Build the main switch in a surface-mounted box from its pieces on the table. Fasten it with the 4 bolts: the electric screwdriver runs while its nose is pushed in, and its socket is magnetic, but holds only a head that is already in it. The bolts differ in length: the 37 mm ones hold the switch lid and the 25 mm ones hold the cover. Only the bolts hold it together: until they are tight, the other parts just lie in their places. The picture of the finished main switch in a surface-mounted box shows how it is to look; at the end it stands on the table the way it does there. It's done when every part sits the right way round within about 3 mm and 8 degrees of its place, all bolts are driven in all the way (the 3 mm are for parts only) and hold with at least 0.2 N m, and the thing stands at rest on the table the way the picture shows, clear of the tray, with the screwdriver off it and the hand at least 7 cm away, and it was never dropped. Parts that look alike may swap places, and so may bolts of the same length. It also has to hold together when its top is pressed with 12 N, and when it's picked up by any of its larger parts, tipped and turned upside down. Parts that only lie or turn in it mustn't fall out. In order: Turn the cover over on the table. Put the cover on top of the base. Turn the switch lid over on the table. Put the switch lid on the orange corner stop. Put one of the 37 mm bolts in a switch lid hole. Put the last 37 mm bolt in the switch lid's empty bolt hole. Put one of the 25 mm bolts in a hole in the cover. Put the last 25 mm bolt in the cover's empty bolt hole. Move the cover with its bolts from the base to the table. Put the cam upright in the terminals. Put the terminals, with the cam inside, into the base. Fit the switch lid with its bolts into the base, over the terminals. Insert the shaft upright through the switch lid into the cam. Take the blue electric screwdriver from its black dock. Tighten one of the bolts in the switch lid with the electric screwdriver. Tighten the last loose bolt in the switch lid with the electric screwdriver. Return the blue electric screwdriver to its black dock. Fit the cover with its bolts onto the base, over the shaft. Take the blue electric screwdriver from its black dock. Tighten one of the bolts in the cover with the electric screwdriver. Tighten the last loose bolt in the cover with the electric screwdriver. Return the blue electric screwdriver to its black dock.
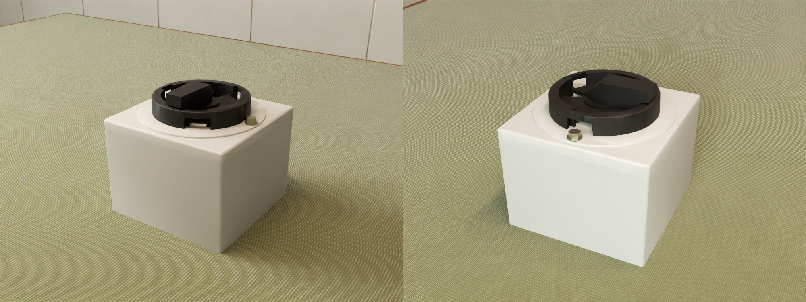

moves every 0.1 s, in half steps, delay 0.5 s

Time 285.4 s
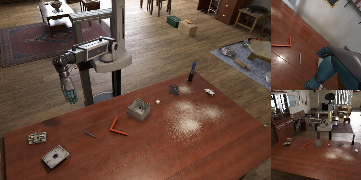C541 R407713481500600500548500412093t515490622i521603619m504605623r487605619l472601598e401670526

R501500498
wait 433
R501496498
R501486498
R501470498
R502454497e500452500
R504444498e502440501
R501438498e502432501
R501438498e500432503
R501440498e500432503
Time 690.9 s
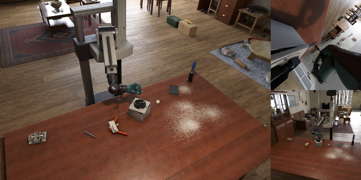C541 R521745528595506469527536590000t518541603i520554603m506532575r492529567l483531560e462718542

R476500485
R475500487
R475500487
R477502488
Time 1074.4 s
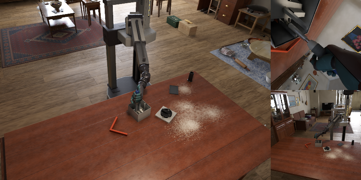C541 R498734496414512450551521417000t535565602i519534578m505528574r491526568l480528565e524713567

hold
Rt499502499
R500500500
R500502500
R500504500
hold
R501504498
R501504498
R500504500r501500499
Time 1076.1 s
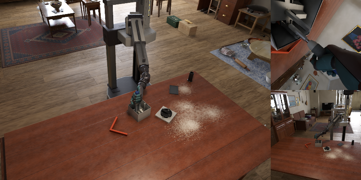C541 R498736496414513450551520417000t535566602i519534578m505528574r492526568l480528565e523714567

hold
Rr500500499
hold
hold
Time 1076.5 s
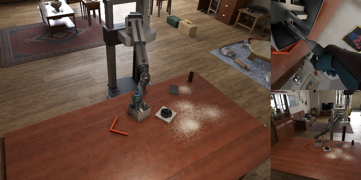C541 R498737496414513450551521417000t535566602i519534578m505528574r492526569l480528565e523715567

R500508500
R500512500
R500514500
R501514498
R501514498
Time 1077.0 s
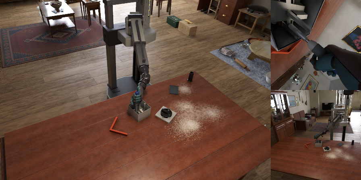C541 R498737496414513450551521417000t535565601i519534578m505528574r491526568l480528565e523715567

R500516497t499502499
R500518497
R500518497
R500518497
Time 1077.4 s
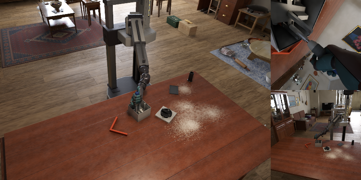C541 R498738496414513450551521417000t535565601i519534578m505528574r491526568l479528565e523716567

R500518497r501500499
R500518497
R500520497l504502486
hold
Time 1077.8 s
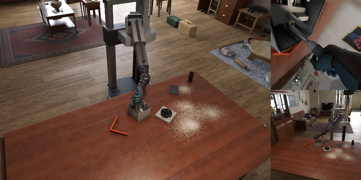C541 R498739496414515450552520417000t535565601i519534578m505528574r491526568l479528565e523716567

hold
R498518499t499502500
R498520499
Rt499501500
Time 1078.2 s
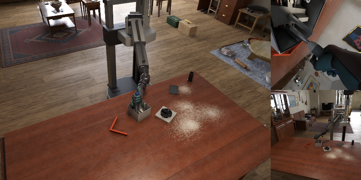C541 R498739496415516450552521417000t535565601i519534578m505528574r492526568l479528565e523716566

Rt498501499
Rr500499499
R500520497
Rt499501500
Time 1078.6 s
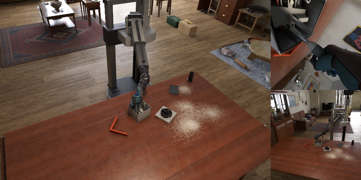C541 R498740496415516450552521417000t535565602i519534578m505528574r492526569l479528565e523716567

hold
Rr499500498
hold
R498520499t499501499
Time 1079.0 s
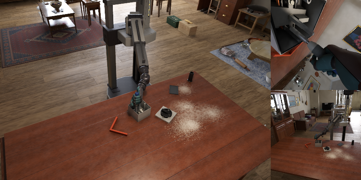C541 R498740496415516450552520417000t535565602i519534578m505528574r492526569l479528565e523716566

hold
hold
Rr501500499
Ri500499498l505502485
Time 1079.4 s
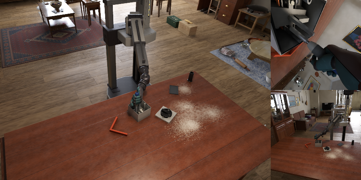C541 R498740496415516450552521417000t535564603i519534578m505528574r491526568l479528565e523717566

R498520496i500498497r501500498
hold
Ri500499498
Ri500499498
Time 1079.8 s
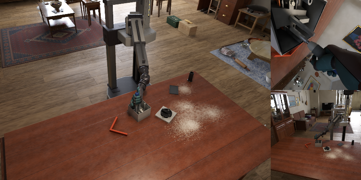C541 R498740496415516450553520417000t535564602i519534578m505528574r491526568l479528566e523717567

Rr500501499l504501485
hold
hold
R498514499
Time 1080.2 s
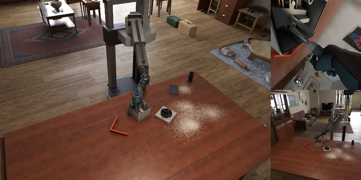C541 R498740496415516450552520417000t535564602i519534577m505528574r492526568l479528565e523717566

R498506499
R498500499
R500492497
R501492498r500500499
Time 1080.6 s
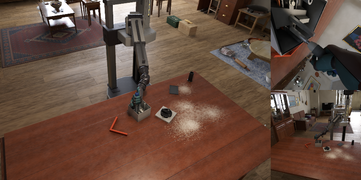C541 R498741496415517450552521417000t535564602i519534577m505528574r492526568l479528565e523717566

hold
R500500500
Rt499502499
Rr500499499l503502486
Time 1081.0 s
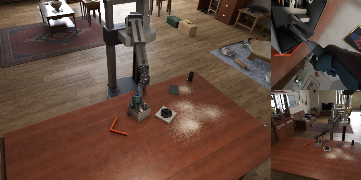C541 R498739496414514450552521417000t535564602i519534577m505528574r492527568l480528565e523716567

hold
hold
R501500498
R501498498t498503498
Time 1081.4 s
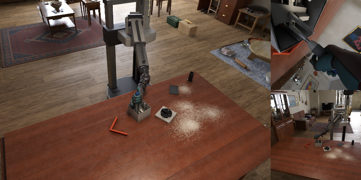C541 R498739496414513450551521417000t535564602i519534577m505528574r492527568l480528565e523716567

R501496498
Rl502502486
R500494500
R500492500r499500499
R500490500
R500492500l502502487
R500494500
R500496500
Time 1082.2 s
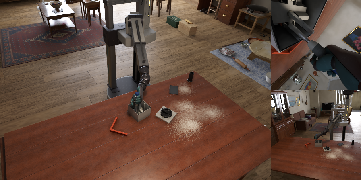C541 R498738496414512450551521417000t535565602i519534577m505528574r492526568l480528565e524716567

hold
R500498500
Rt498503499
hold
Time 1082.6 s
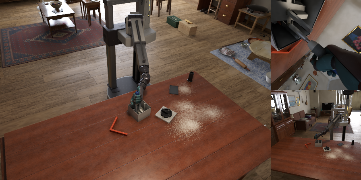C541 R498737496414512450551521417000t535565602i519534577m505528574r491526568l480528565e524715567

Rr500501500
hold
Rr501500500
hold
hold
Rt498503498r500500499l502501486
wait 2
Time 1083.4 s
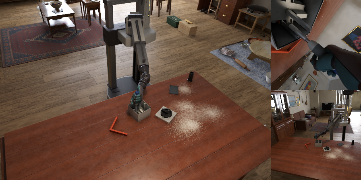C541 R498736496414512450551521417000t534566601i519534577m505528574r491526568l480528565e524714567

hold
hold
Rt499503498
hold
Rr499500499
hold
hold
hold
Rt498502498l503502486
hold
hold
hold
Rr500499499
Rl502501486
Rr501499499
Rt499502499
hold
Rt499502500r500500499
hold
hold
Rr500501499
hold
hold
hold
Rt498502498r499500500
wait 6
Rl503502486
hold
Rr500499499
Rt499502500
Rr501499499
Rl502501486
hold
Rr500500499
Rt498503498
Rr500501499
hold
hold
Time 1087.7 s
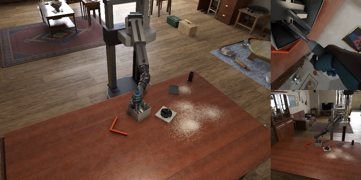C541 R498736496414512450551521417000t534565602i519534577m505528574r492526568l480528565e524714567

Rr499500500
R500496500
R500484500
R500468500500500497500t499503498
R500446500501500496500
R500430500504500495500
R502424501504500495500
R512430511502500494500t498502498
R540454534501498496500r500500499
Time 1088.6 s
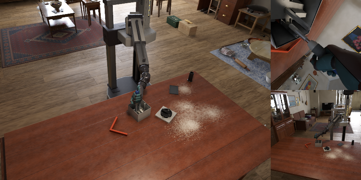C541 R498732496414513450551521417000t534565602i519534577m505528574r491526568l480528565e523712567

R565474554
R578490566500496500500
R578496569
R578500569500498500500
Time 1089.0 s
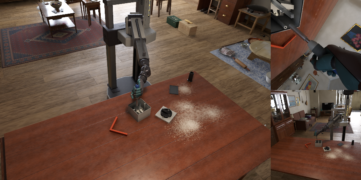C541 R499717498415516450552520417000t534566601i519534577m505528574r491526568l480528565e524698568

R580502567500498500500r501500499l503502486
R580502567500498500500
R580500567502498501500
R580500567502498501500
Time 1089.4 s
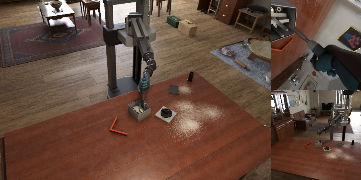C541 R515715512416516448554520418000t534566601i519534577m505528574r491526568l480528565e535695582

R580500567500498500500t499502500
R580500570500498500500r499500500l502501486
R578500569500498500500
R581502569500498500500
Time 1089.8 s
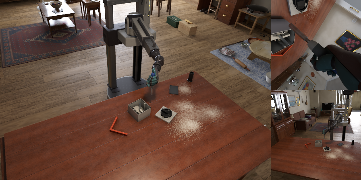C541 R532715526417515446556520420000t534566601i519534577m505528574r492526568l480528565e547695596

R580502567500498500500
R580500567500498500500
R581500566501498498500t498502498
R581500566501498498500
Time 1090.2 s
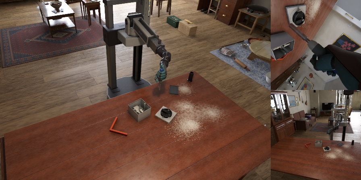C541 R549715541418514444557520421000t535565602i519534577m505528574r492526568l480528565e560695610

R580500567500498500500l502502487
R581502569500496500500
R581502569
R580502567500498500500
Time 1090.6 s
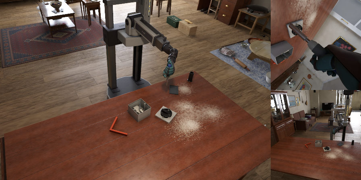C541 R565715556419514443559520422000t534565602i519534577m505528574r492526568l480528565e572695623

R579502565500498500500r500499499
R578502566
R578500566501498498500
R578498566500498500500r500500499
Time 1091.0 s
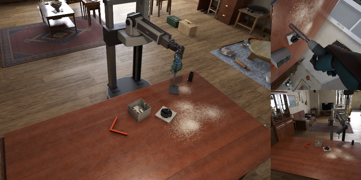C541 R580715569420513441561520423000t534565601i519534577m505528574r491526569l480528565e585695635

R580498567500498500500l501501487
R580500567500498500500
R581500569500498500500
R580500567500498500500t499502500l502501487
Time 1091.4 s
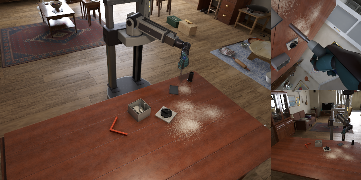C541 R599716585422513439562520424000t534565601i519534577m505528574r492526568l480528565e598696647

R575504564501498498500
R561516552501498498500
R543526533t499502499l502502486
R519530514r500501500
